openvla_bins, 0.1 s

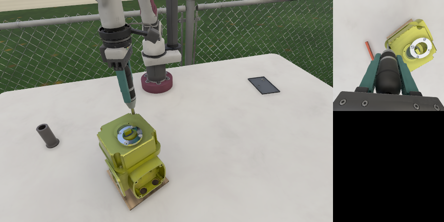R -102 -49 510, 5 76 65, -8 65 -75, 35. Camera 561, -4 -76 -65

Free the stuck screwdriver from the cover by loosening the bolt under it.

128 128 128 128 128 128 1
